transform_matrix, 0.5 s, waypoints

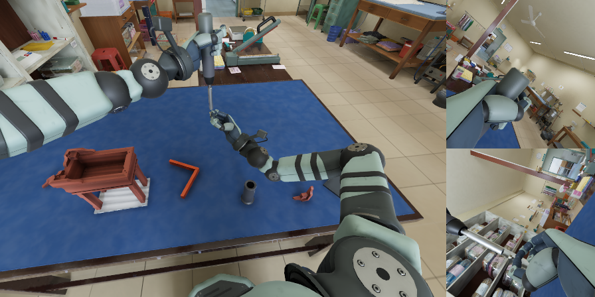R 549 -162 1022, 22 81 54, 96 -26 0, 0, tips 15 33 90, 16 43 92, 6 37 57, -8 35 50. L 530 -218 1230, -24 -97 8, -97 23 -5, 0, tips 30 -55 85, 17 -30 59, 4 -30 58, -7 -27 54. Base. Head -23 48. Camera 128 -32 1360, 62 -26 -75, -38 -92 0
right matrix: -0.139 0.965 0.223 0.549 -0.522 -0.262 0.812 -0.162 0.842 -0.003 0.540 1.022; gripper: 0.000; thumb: 0.015 0.033 0.090; index: 0.016 0.043 0.092; middle: 0.006 0.037 0.057; ring: -0.008 0.035 0.050
left matrix: -0.029 -0.971 -0.236 0.530 0.093 0.232 -0.968 -0.218 0.995 -0.050 0.084 1.230; gripper: 0.000; thumb: 0.030 -0.055 0.085; index: 0.017 -0.030 0.059; middle: 0.004 -0.030 0.058; ring: -0.007 -0.027 0.054
base: 0.000 0.000 0.000
head: -0.394 0.837

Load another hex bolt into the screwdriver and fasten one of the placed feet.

right matrix: -0.158 0.965 0.209 0.547 -0.592 -0.262 0.762 -0.163 0.791 -0.004 0.612 1.025; thumb: 0.015 0.036 0.089; index: 0.016 0.040 0.090; middle: 0.006 0.037 0.056; ring: -0.008 0.036 0.050
left matrix: -0.030 -0.971 -0.237 0.529 0.101 0.233 -0.967 -0.217 0.994 -0.053 0.091 1.230; thumb: 0.028 -0.058 0.083; index: 0.018 -0.037 0.045; middle: 0.005 -0.039 0.046; ring: -0.009 -0.038 0.045
head: -0.392 0.837
